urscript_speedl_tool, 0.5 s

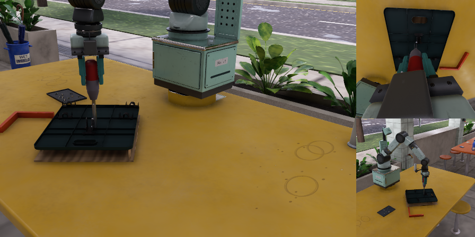R -229 287 936, -1 100 0, -97 -1 -26, 35. Camera 479, 1 39 92, 100 -2 0

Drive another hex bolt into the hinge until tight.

speedl(in_tool([0.002, -0.047, 0.004, -0.32, -0.02, 0.00]), a=5)
rq_move(186)
